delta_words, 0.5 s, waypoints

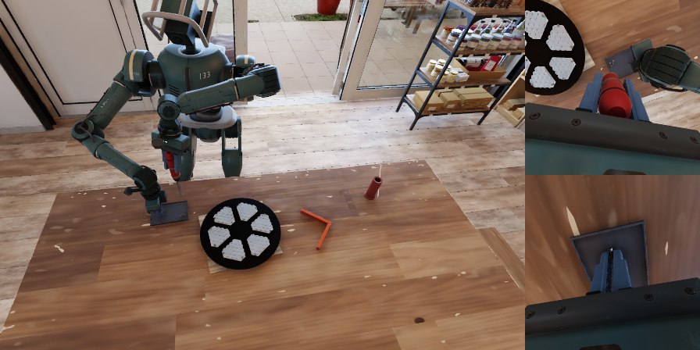R -377 964 631, 0 100 0, -22 0 98, 5. L -272 693 631, -10 97 -24, -92 0 38, 30. Base. Camera 983, 3 75 66, 100 -4 0

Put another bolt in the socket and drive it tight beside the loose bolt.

R left 1 down 4 tipaway 0 open 2 L up 1 close 30 B500500500
